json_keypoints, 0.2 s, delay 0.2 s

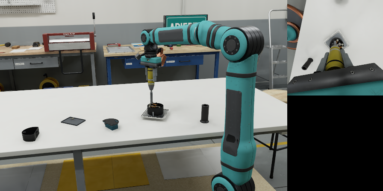R 575 248 234, 0 -1 -100, 77 64 0, 36. Camera -814 509 607, 94 -15 -32, -16 -99 -2
{"arm": {"points": [574.7, 248.5, 354.3, 553.5, 229.5, 234.4, 596.7, 265.8, 234.3]}}

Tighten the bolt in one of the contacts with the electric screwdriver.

{"arm": {"points": [577.7, 250.1, 352.4, 560.0, 234.3, 232.5, 595.6, 264.1, 232.3]}}
